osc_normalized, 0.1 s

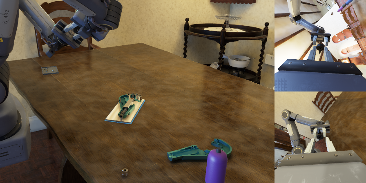R 387 -34 312, 0 94 -34, 71 -24 -66, 37. L 395 10 305, 1 -94 35, 70 -25 -67, 26. Base. Camera -16 -1023 511, 50 78 -37, 84 -54 1

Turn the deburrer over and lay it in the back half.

[0.002, 0.013, -0.004, 0.000, 0.000, 0.000, 0.32, 0.000, 0.000, 0.000, 0.000, 0.000, 0.000, 1.00, 0.000, 0.000, 0.000]
